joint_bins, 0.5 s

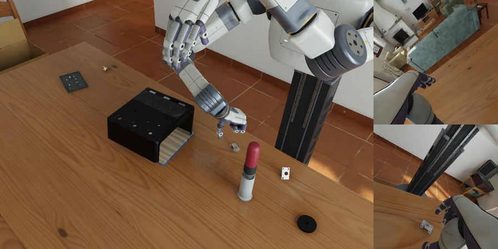R joints 49 32 -69 103 94 -96 -91, 355 -88 834, 0 0 -100, -93 38 0, 43, tips 15 7 124, 15 86 125, 6 44 74, -10 40 66, -21 39 60. L joints 99 -5 -48 63 42 -110 49, 618 -57 1278, 0 0 -100, -100 0 0, 96, tips 15 12 123, 21 -106 124, 4 -106 125, -13 -107 122, -28 -104 102. Torso joints 706. Base. Camera 1074 361 1611, -55 -51 -66, -68 74 0

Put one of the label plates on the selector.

117 124 123 121 114 143 127 41 128 142 128 128 110 128 128 128 128 128 128 128 128 128 128 128 128 128 128 128 128 128 255 128 128 128 128 128 128 128 128 128 128 128 128 128 128 128 128 128 128 128
